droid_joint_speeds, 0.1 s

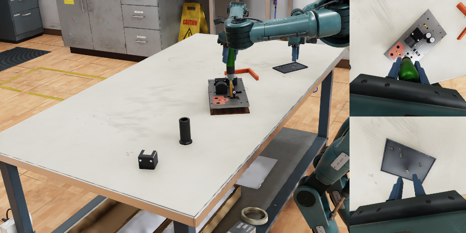R joints 67 75 -91 95 -99 67 20, 405 -441 58, 0 0 -100, 4 -100 0, 26. L joints 84 35 -85 102 -104 81 -138, 498 99 209, 23 -12 -97, -44 -90 1, 34. Torso joints 411. Base. Camera -280 1661 776, 51 -75 -42, -84 -53 -7

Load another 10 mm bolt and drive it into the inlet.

[0.00, 0.00, 0.00, 0.00, 0.00, 0.00, 0.00, 0.76, 0.00, 0.00, 0.00, 0.00, 0.00, 0.00, 0.00, 1.00, 0.000, 0.000, 0.000, 0.00]
